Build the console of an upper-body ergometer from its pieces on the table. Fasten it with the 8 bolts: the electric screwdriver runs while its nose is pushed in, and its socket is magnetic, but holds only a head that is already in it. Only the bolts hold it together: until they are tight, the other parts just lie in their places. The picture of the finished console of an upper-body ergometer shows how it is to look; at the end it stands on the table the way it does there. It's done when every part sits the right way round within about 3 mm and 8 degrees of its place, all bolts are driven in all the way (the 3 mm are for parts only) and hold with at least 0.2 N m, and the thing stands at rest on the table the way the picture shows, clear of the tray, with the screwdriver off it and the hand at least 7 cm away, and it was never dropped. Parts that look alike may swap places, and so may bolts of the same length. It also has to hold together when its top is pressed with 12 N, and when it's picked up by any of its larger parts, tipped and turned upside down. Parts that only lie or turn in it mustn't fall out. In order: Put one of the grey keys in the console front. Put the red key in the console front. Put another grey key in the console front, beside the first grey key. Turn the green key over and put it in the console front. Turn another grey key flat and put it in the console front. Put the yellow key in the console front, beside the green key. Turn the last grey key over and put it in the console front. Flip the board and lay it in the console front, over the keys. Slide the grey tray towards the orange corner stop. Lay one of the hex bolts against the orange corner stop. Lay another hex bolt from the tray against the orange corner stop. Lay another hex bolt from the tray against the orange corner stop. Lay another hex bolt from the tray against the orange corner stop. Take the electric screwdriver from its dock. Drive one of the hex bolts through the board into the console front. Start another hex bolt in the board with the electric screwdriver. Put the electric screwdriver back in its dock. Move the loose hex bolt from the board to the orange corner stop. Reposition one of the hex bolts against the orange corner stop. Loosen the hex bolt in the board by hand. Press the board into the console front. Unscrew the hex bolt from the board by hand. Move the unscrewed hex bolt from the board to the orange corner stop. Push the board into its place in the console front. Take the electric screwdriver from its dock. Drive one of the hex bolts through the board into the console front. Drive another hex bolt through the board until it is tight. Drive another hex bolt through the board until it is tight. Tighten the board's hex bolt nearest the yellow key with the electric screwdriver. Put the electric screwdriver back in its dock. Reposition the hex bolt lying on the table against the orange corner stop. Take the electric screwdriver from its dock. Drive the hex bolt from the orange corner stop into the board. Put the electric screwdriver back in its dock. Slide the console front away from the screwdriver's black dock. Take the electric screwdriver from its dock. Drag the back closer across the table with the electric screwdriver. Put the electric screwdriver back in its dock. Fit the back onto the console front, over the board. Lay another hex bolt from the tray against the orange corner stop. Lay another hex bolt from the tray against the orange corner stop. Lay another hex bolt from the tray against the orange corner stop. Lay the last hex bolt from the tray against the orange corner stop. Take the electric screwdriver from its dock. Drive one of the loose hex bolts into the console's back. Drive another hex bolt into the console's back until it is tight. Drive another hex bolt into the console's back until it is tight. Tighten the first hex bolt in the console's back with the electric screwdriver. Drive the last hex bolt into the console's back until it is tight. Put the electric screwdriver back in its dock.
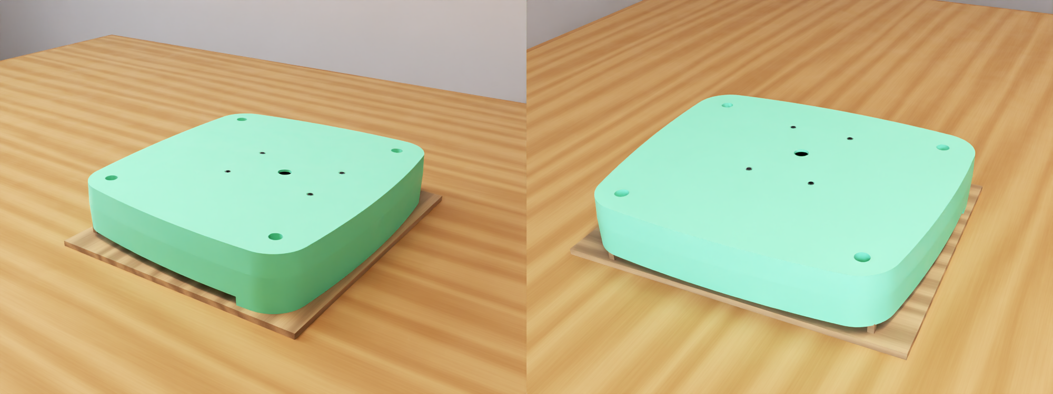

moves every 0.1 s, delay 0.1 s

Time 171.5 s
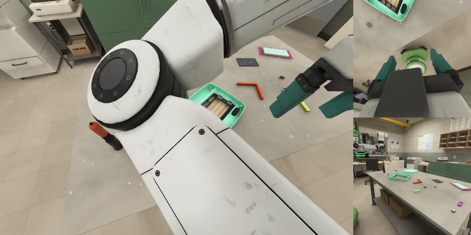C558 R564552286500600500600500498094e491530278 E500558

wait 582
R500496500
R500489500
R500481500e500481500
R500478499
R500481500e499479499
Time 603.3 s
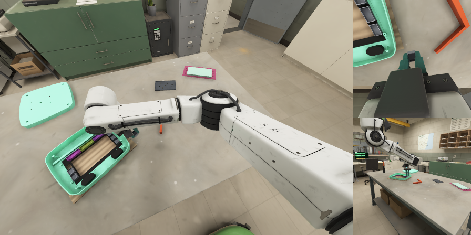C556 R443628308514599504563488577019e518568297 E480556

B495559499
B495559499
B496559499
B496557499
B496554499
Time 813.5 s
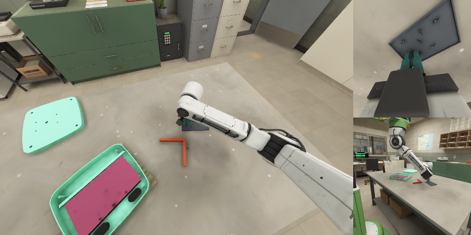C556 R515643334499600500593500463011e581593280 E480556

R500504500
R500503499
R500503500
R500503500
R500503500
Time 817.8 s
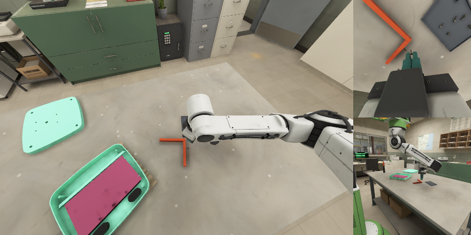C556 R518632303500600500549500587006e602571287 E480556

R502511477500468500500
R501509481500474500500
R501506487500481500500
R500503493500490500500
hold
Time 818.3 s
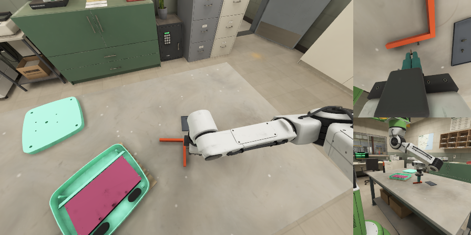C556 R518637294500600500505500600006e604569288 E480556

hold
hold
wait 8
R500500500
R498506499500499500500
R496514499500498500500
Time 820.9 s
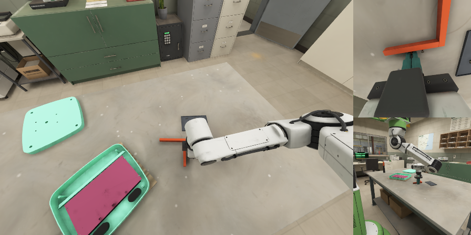C556 R517645293500600500502500600006e601573287 E480556

R500500500
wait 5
R500500500500500500514
R500500500500500500504
hold
hold
hold
hold
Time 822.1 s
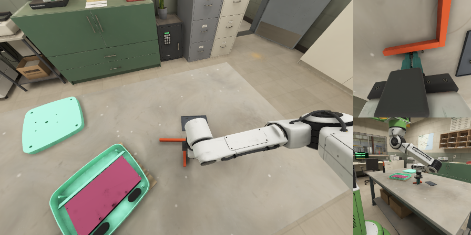C556 R517645293500600500502500600010e601573287 E480556

hold
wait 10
R500496500
R500490500500500500520
R500481501500502500500
R501475504500505500500
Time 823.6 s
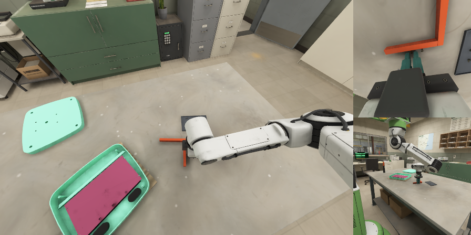C556 R517643293500600500503500600010e602572287 E480556

R502475511500514500500
R502480519500525500500
R502486524499533500500
R502491525499535500500
R502495525500534500500
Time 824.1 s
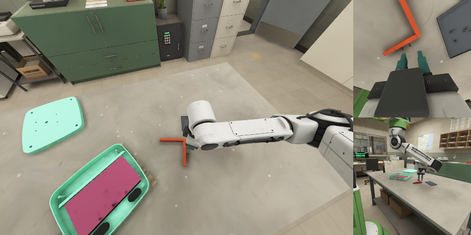C556 R518632303499600499546501589030e602573286 E480556

R502499525501534500500e494511496
R502501525500534500500
R502500526500534500500
R501502525500534500500
R501505525500534500500
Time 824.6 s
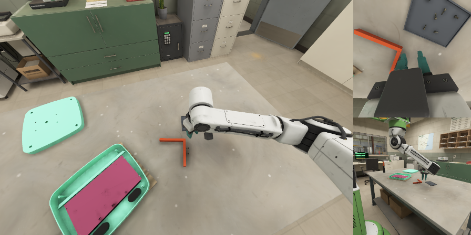C556 R525633314499600500586501552030e606580284 E480556

R502510524500533500500e489512497
R502513524501532499500
R502512519501527499500
R501509514501520500500
R501506508500511501500
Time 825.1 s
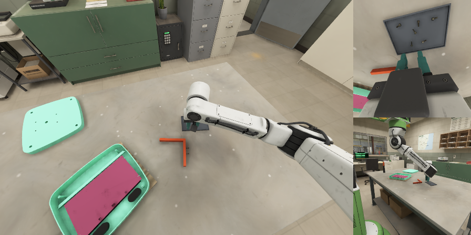C556 R526638326500600500600500499030e600586282 E480556

hold
hold
hold
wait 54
R500500500500500500481
R500502500497500500500
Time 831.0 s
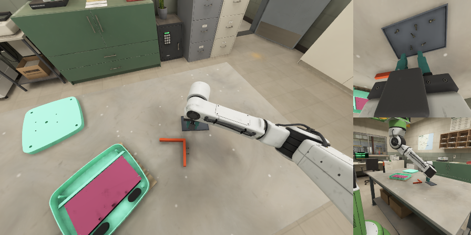C556 R526640327499600500600501493030e598588281 E480556

R500506500493500500500
R500508500491500500500
R500507500491500500500
R500504500494501500500
hold
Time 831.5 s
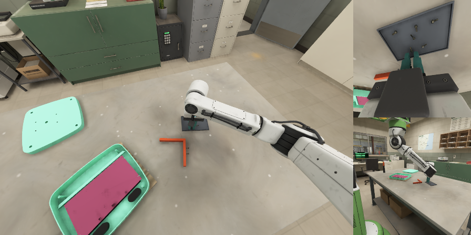C556 R526643327499599487600500493011e596587283 E480556

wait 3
R501500500
R501501500
R501503501
R500504501
R499503500e501498501
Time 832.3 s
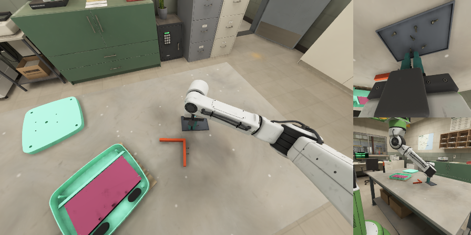C556 R526644328499599486600500492011e595587284 E480556

R499502499
R500502500
R500502500
R500502500
R500503500
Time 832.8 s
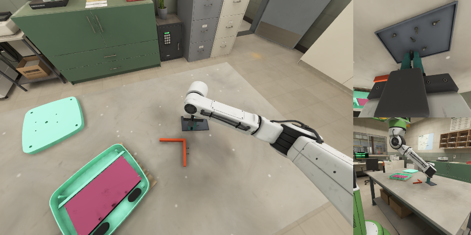C556 R526645328499599486600500492011e595587284 E480556

R500500500
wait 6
R500500500500500500489
hold
hold
hold
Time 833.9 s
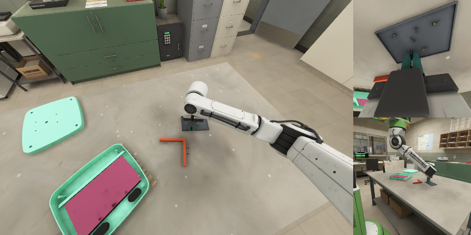C556 R526645328499599486600500492007e595587284 E480556

hold
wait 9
R500497499500499500500
R500487498500497500500
R501477495500493501500
R500475485501482501500e514481509
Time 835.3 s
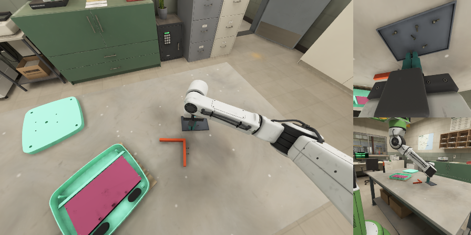C556 R526640327499599487600500497006e596586284 E480556

R499478474501472500500e518474512
R498483469501467500500
R498488469501466501500e511485505
R498493469501465501500
R499497469501465500500
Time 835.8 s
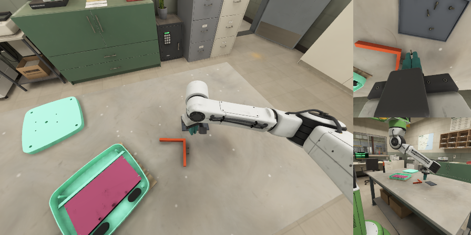C556 R525632314504599491589500546006e602577288 E480556

R498500469500466499500
R498500470500466499500
R498502470499466499500
R499504470499466498500e497488509
R499508471499467498500
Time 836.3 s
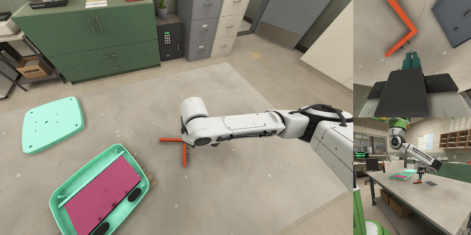C556 R524633296511599496539499592006e603571291 E480556

R500510473499469498500
R499509478499476499500
R499506485499483500500
R499503492500492500500
hold
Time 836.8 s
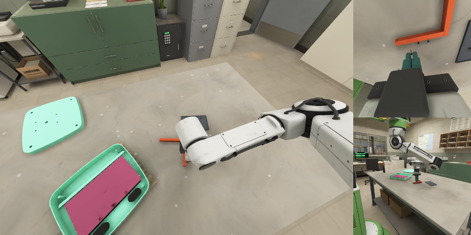C556 R524637286513599500502500600006e601569294 E480556

R499500499500500500500
hold
R500500500
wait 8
R499501500
R497508499
R496515499
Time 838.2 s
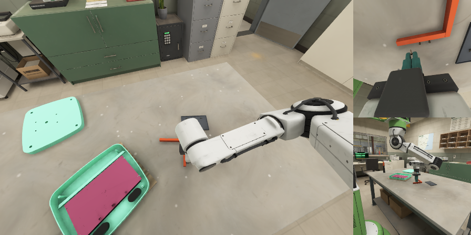C556 R524638286513599500502500600006e600570294 E480556

R497517499
R499514500
R499508500500500500500
R500503500
hold
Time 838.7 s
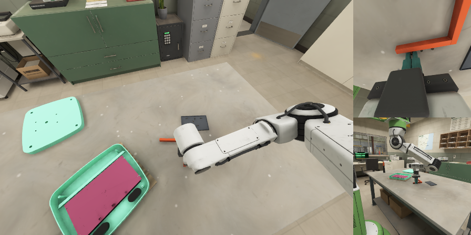C556 R522644286514599500502500600006e599573293 E480556

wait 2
R500500500
R500502500
R500504500
R500505500
R500505500
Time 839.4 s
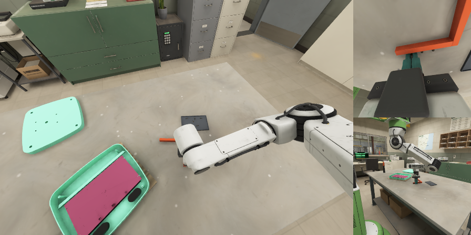C556 R522646286514599500502500600006e599574292 E480556

R500500500
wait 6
R500500500500500500515
R500500500500500500504
hold
hold
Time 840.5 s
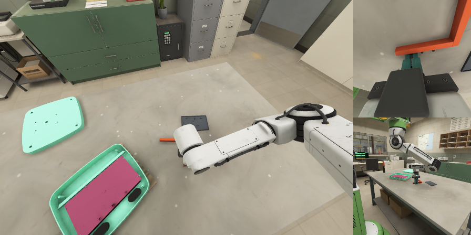C556 R522646286514599500502500600017e599574292 E480556

hold
hold
hold
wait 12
R500499500
R500494500
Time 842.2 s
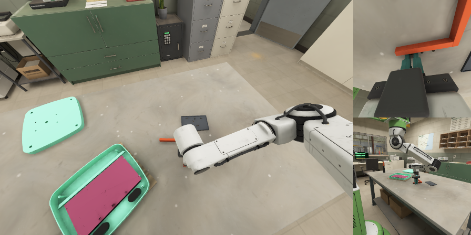C556 R522646286514599500502500600010e599574292 E480556

R500488500500500500520
R500480503500498500500
R501475508499494500500
R504477522498484501500
R506483536497474502500
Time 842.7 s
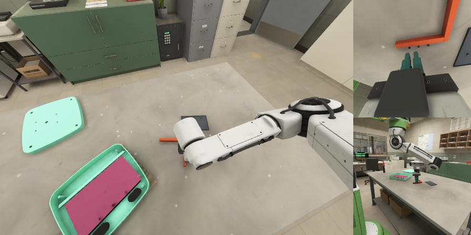C556 R523636290513599500491501600015e600567296 E480556

R507489544497468503500
R507492545497467503500
R507496544497467503500
R507498544497467503500
R507499544497466503500
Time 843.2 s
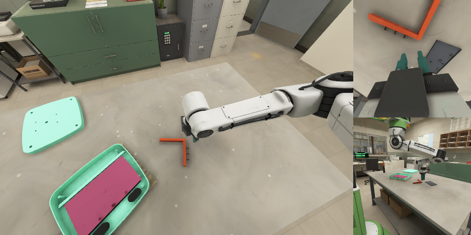C556 R527633313508600500438505578030e604551300 E480556

R507499544498466503500
R508502544499466503500
R509506544499467503500e496487505
R508511543499468503500
R507514540500470503500
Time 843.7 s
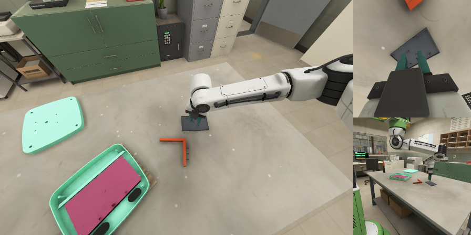C556 R530635334503600500406503535030e603545302 E480556

R505512531500476503500
R503509521500483502500
R502504511500491501500
hold
hold
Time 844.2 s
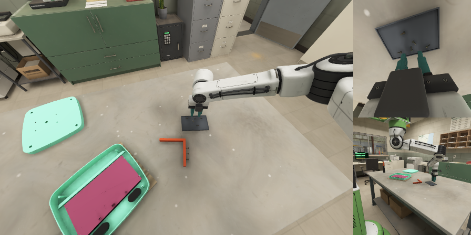C556 R532639346499600500400499503030e599545304 E480556

hold
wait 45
R500500500501499500481
R500503500505499499500
R500506501510500499500
R500508501512500500500
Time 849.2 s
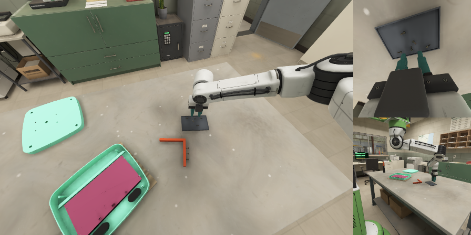C556 R532640346500600505400500503030e600546303 E480556

R500507501511500500500e506505496
R499505500507500500500
hold
R500500500
hold
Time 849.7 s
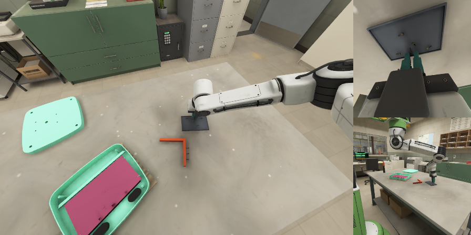C556 R532643346500598517400500503011e602548302 E480556

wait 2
R500501500
R500503500
R500504500
R500503500
R500503500
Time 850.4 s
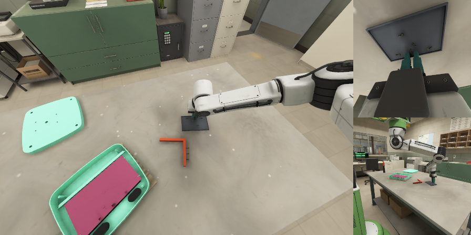C556 R532644346500599517400500503011e601549302 E480556

R500503500
R500503500
R500503500
R500500500
hold
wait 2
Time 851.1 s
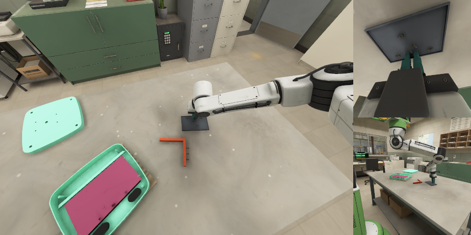C556 R532645347500599517400500503011e601549302 E480556

hold
hold
hold
R500500500500500500489
hold
hold
hold
hold
hold
R500500500
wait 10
R500495499
R499484497500502500500
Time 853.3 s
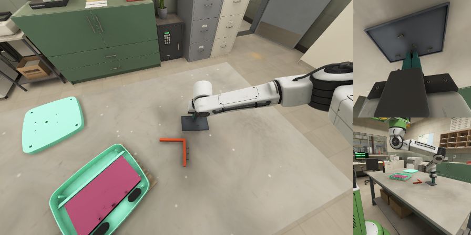C556 R532645346500599517400500503006e601549302 E480556

R498477488500508500500
R496477472499519500500
R494481458498528500500
R493485452498532501500
R494490450498534501500
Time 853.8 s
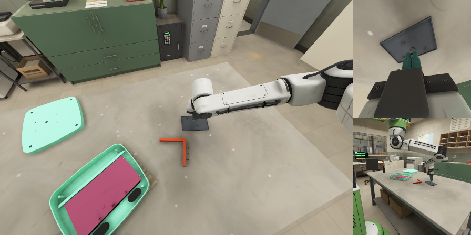C556 R530634334504599515405499532006e605549300 E480556

R494495449497534501500e501518494
R493499449498534500500
R494501449499534499500
R494502449499534498500
R495503449500534498500
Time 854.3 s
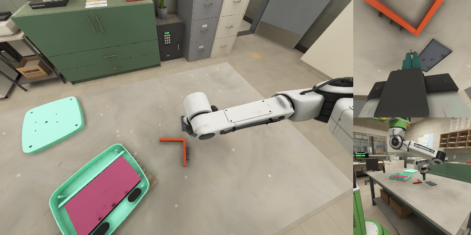C556 R527633308511599508441500581006e604561296 E480556

R494505449500534498500
R494508450500533498500e489533488
R495509457500529498500e488520495
R496507468501522498500e490509500
R497504480500514499500
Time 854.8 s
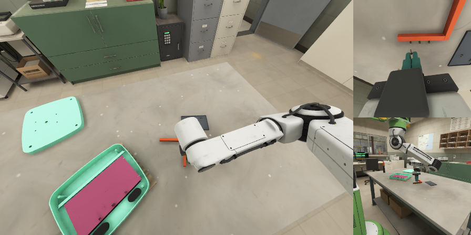C556 R525636285516599501489501599006e600573292 E480556

R498502490
R500501497
hold
hold
hold
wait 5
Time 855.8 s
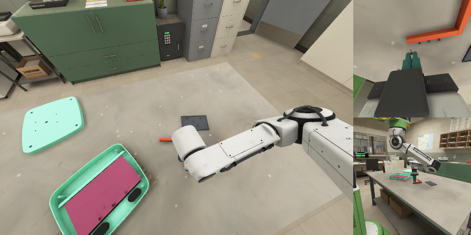C556 R524637280517598499501501600006e599575291 E480556

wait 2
R499503500
R498511500501500500500
R497516499
R497517499
R498513500
hold
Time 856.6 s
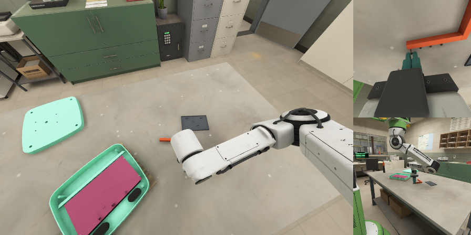C556 R523643279517598500502500600006e597578290 E480556

R500501500
hold
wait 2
R500501500
R500503500
R499504499
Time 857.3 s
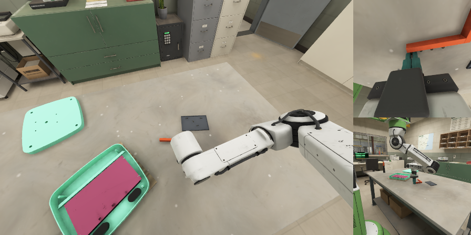C556 R523645280517599500502500600006e597578290 E480556

R499504499
R500504500
R500500500
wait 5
R500500500500500500514
R500500500500500500504
hold
hold
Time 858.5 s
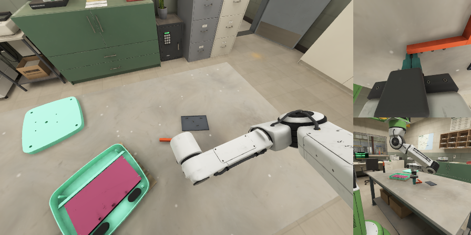C556 R522646279517599500501500600006e597578290 E480556

hold
hold
hold
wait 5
R500498500
R501493500
